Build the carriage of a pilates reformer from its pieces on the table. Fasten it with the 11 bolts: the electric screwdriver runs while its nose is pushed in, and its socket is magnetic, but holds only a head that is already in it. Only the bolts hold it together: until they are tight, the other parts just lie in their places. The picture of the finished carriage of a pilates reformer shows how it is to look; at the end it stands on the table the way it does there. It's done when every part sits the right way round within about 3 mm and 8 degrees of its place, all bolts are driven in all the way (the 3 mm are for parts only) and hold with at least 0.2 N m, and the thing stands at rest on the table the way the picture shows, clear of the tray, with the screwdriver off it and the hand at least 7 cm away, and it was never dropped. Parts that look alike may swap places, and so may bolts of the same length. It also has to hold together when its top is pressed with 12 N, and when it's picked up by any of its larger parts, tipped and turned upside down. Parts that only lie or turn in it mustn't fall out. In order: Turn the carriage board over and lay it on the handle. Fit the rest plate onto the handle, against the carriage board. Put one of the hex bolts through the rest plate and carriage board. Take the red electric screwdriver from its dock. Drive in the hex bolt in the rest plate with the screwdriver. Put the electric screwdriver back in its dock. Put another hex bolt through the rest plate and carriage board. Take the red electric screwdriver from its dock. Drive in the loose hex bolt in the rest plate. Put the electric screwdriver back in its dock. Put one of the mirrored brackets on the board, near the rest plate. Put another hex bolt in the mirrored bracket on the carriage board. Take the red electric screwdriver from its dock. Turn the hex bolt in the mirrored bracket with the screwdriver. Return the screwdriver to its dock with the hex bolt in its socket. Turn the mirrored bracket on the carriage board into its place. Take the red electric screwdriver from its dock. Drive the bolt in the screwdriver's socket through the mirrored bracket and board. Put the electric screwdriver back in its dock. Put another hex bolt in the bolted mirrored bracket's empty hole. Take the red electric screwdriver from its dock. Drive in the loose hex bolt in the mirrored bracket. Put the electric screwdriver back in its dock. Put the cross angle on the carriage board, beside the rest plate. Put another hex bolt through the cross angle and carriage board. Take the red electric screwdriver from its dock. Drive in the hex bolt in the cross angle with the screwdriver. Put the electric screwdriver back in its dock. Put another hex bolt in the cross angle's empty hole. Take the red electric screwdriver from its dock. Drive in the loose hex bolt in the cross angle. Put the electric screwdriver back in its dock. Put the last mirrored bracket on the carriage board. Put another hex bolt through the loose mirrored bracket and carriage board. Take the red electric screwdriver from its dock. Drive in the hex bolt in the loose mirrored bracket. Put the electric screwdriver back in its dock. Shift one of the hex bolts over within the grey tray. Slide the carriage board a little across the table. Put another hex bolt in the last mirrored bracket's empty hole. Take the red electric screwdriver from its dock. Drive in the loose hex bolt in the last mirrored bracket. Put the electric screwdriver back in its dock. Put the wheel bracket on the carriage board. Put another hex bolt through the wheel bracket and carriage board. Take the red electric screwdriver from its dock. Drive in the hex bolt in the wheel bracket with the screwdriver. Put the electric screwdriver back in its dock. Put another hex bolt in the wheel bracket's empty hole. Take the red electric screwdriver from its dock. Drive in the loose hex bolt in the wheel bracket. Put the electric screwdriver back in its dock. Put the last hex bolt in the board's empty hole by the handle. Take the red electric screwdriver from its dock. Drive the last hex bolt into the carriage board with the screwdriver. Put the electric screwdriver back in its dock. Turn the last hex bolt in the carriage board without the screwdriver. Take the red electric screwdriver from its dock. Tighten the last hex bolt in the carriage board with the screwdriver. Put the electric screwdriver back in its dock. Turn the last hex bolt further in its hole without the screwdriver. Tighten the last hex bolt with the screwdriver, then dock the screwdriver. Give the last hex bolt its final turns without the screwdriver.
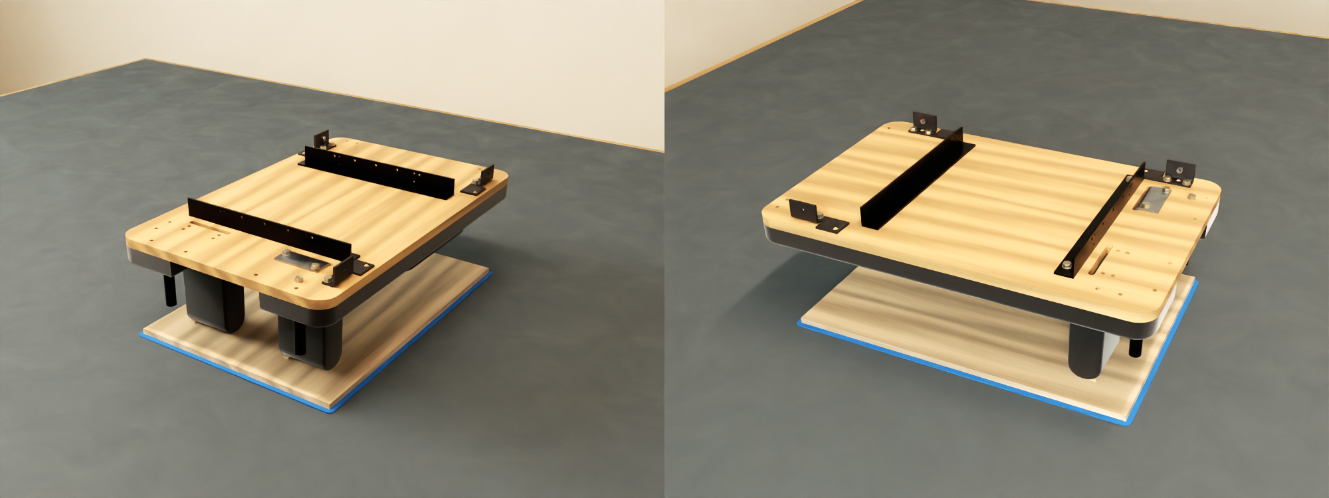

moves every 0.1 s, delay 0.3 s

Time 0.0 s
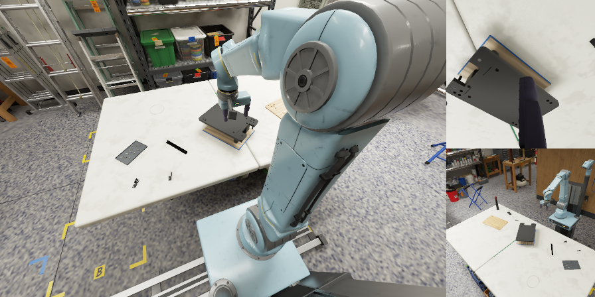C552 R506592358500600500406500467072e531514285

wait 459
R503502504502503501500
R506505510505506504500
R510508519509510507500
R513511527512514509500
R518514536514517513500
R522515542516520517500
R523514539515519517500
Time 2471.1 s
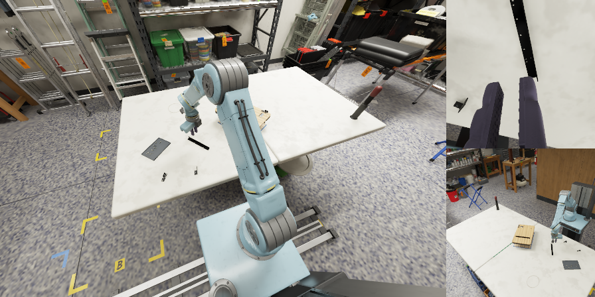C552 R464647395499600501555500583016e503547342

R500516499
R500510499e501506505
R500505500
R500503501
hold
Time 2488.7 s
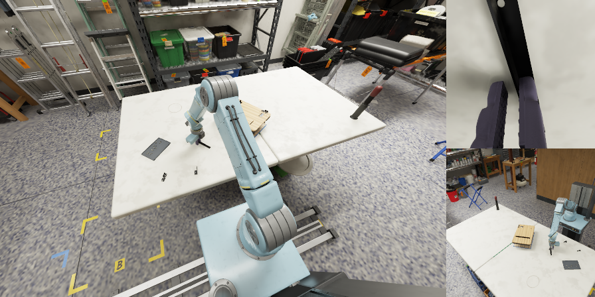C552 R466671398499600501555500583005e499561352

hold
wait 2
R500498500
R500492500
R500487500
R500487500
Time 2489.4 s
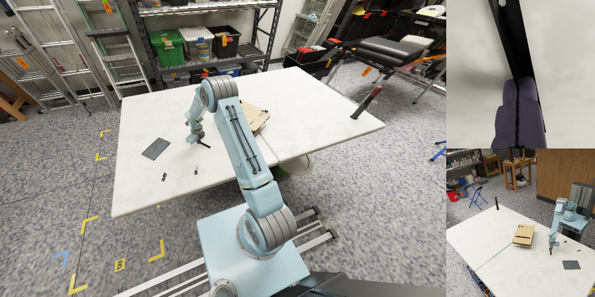C552 R466671398499600501555500583000e499561352

R500490500
R500494500
hold
hold
hold
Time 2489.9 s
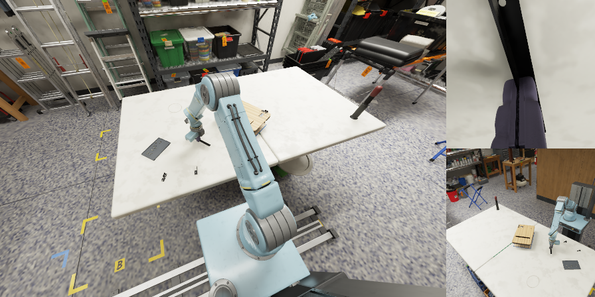C552 R466666398499600501555500583000e500558350

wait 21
R500497500
R500491499
R501481500
R502471501500499500500e510485492
R509465503500496500500
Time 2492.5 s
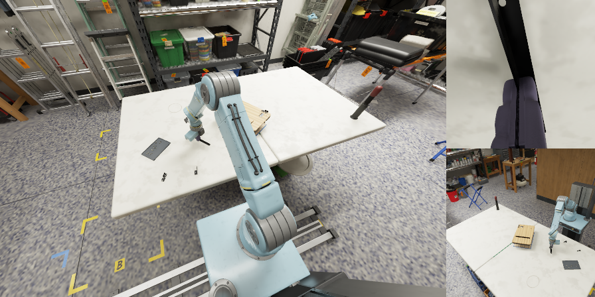C552 R466664398499600501555500583000e500557349

R522464507500490500500
R534470511499483500500
R544483516499479499500
R550492519500476500500
R551495519500475500500e539499509
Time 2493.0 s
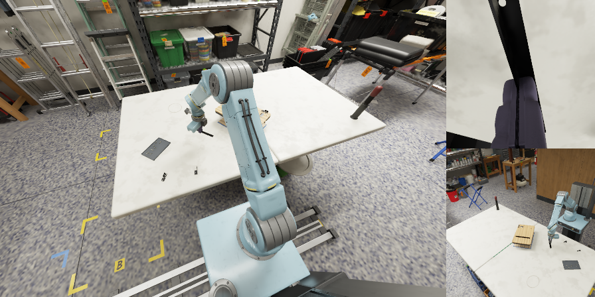C552 R472647400498600501546500589000e507549345

R551494518500476500500
R551495518500476500500
R549495517500476500500
R550495519500475499500
R551496519500475499500e534509506
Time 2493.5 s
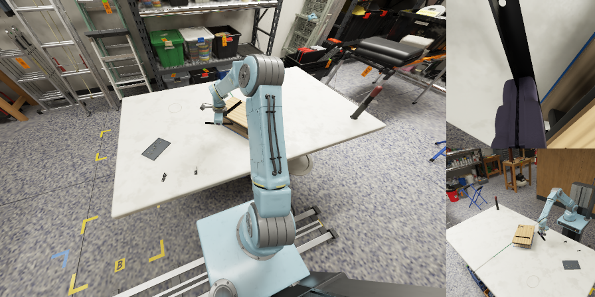C552 R500643410499600500502500600000e527546348

R549497518500476500500
R550497518500476500500
R550496519500476500500
R549495519500476500500
R544496517500478500500
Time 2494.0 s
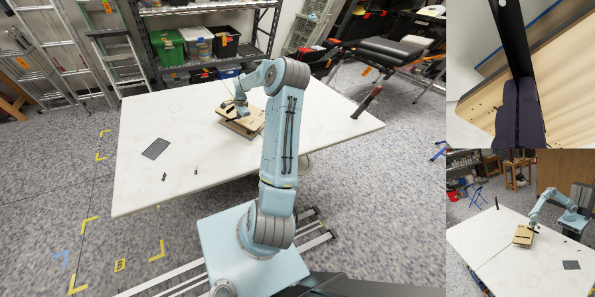C552 R527640419499600500457500590000e545550350

R532501513500483500500
R521509508500489500500e515512505
R513513504501494499500
R505511501
R500508499500500500500
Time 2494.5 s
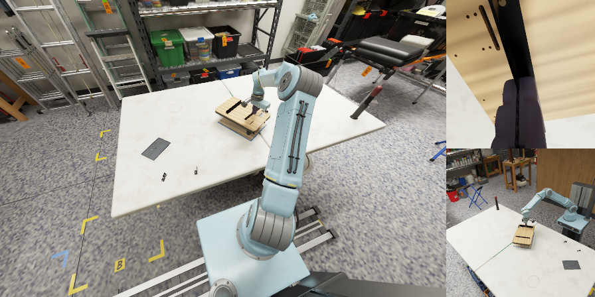C552 R550639428499600499426500567000e558557353

R499505499
R500503499
hold
hold
hold
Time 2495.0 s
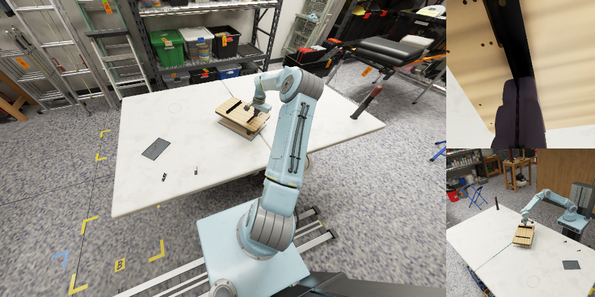C552 R552644428499600499424500565000e561560355

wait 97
R499501499
R499503499
R499503499
R499503499
R499502499
hold
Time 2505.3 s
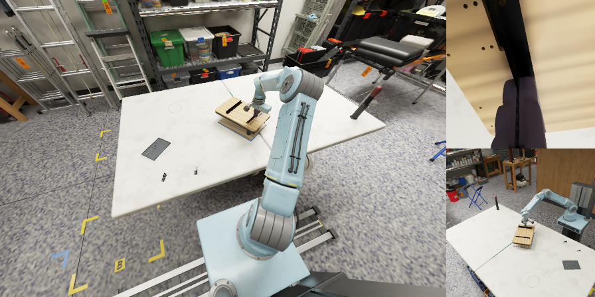C552 R552645428499600499424500565000e561560355

hold
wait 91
R501500501
hold
R500500501
R500500501
